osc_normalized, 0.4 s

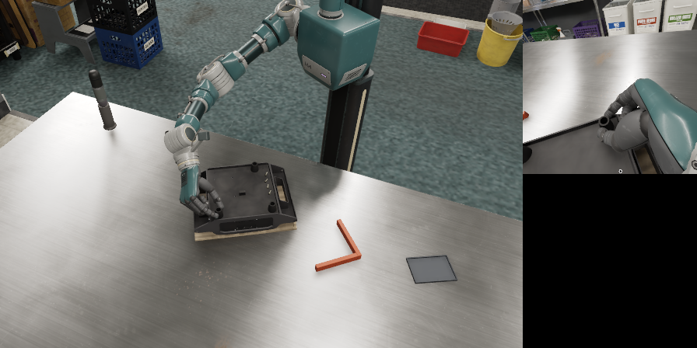R 636 218 97, -37 63 -68, 87 50 -1, 9, tips 15 28 124, 16 60 126, 7 44 69, -10 41 61, -22 40 55. Base. Camera 1004 898 1010, -43 -56 -71, -80 60 1

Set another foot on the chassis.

[0.000, 0.000, 0.000, 0.000, 0.000, 0.000, 0.74, -0.001, -0.038, 0.003, -0.002, 0.041, 0.012, 0.000, 0.000, 0.000, 0.000, 0.000, 0.000, 0.000, 0.000, 0.000, 0.000, 0.000, 0.000]
